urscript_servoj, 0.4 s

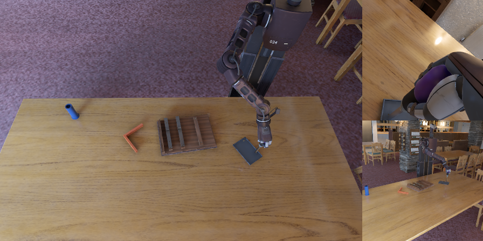R joints 78 21 -109 81 49 -39 68, 569 14 155, -6 13 -99, 95 32 -2, 23, tips 13 21 105, 19 56 105, 5 57 104, -9 36 47, -18 35 42. Torso joints 764. Base. Camera 1162 -314 1180, -52 -9 -85, -21 98 2
servoj([1.3586, 0.3679, -1.9003, 1.4074, 0.8597, -0.6733, 1.1922])
rq_move(183)
set_thumb([0.013, 0.021, 0.105])
set_index([0.019, 0.056, 0.105])
set_middle([0.005, 0.057, 0.104])
set_ring([-0.009, 0.036, 0.047])
set_little([-0.018, 0.035, 0.042])
set_torso([0.764])
set_base([0.000, 0.000, 0.0000])

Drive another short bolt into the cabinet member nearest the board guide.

servoj([1.3168, 0.2758, -1.8307, 1.3895, 0.7132, -0.9099, 1.5226])
rq_move(230)
set_thumb([0.014, 0.036, 0.100])
set_index([0.019, 0.050, 0.104])
set_middle([0.005, 0.049, 0.101])
set_little([-0.018, 0.034, 0.043])
set_torso([0.761])
set_base([0.000, 0.000, -0.0001])
